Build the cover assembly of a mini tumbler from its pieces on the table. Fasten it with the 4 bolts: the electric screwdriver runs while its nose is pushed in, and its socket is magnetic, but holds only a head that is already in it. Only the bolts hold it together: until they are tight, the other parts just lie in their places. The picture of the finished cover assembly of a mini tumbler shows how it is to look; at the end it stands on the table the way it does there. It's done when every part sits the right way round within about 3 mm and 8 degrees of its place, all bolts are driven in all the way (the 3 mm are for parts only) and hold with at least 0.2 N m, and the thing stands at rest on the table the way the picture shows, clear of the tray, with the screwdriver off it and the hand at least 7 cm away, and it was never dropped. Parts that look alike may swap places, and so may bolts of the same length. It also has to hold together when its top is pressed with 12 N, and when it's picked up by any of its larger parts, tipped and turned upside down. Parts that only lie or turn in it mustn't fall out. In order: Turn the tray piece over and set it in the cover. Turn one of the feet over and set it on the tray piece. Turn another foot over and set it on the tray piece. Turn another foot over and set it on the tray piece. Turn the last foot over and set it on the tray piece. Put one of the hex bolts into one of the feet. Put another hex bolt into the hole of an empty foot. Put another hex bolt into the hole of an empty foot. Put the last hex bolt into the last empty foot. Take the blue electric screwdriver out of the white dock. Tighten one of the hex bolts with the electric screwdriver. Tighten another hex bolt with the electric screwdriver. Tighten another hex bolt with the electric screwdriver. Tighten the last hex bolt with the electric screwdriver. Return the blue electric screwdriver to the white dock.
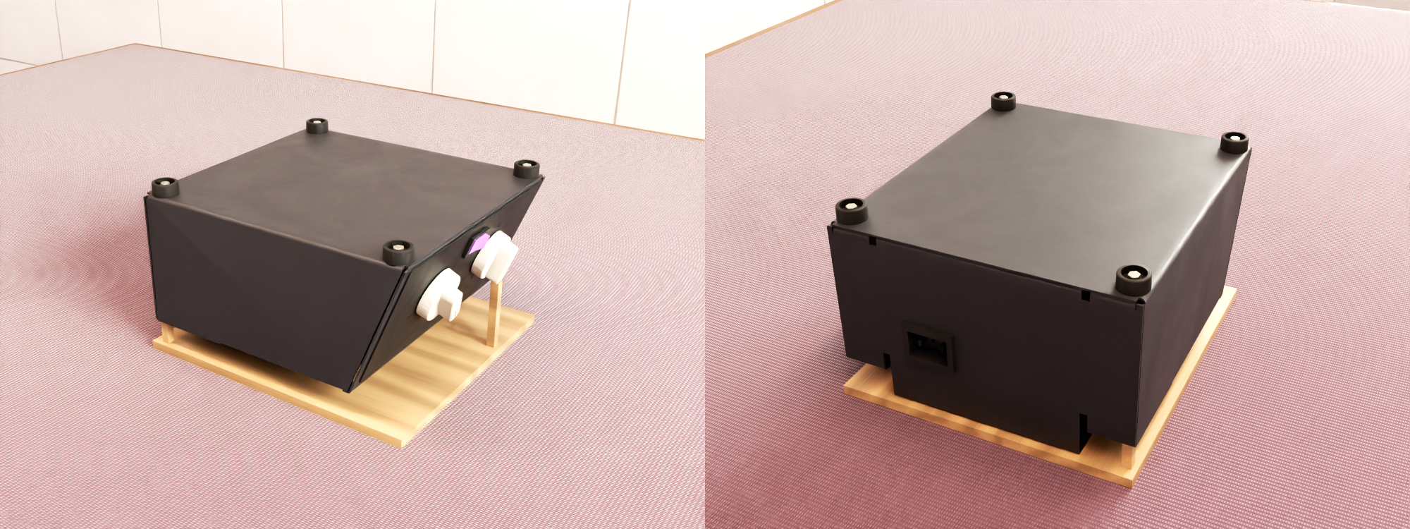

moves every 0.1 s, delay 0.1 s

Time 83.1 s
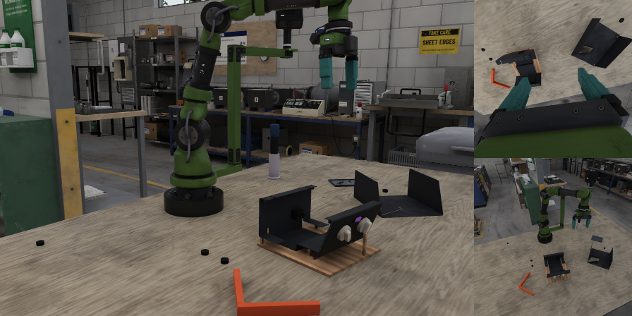C511 R567509522505599487578505562094e488464534

R526507526492513495500
R524512524492512495460
R522518522493511495460
R520523520493511496460
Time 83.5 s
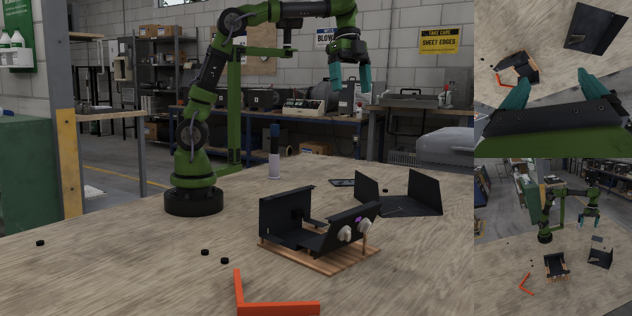C511 R579512533507596473589506545094e498467538

R517528517494510496500
R515534514494509496460
R512540512495508497465
R511545511495508497500
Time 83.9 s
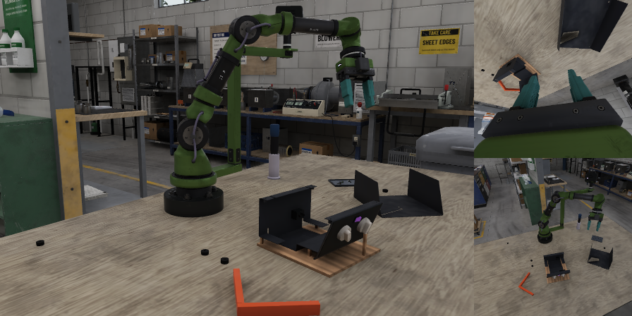C511 R586524541508592463595504531054e506471542

R509547509496507497500
R508548508496507498500
R508548508496507498500
R508546508496507497500
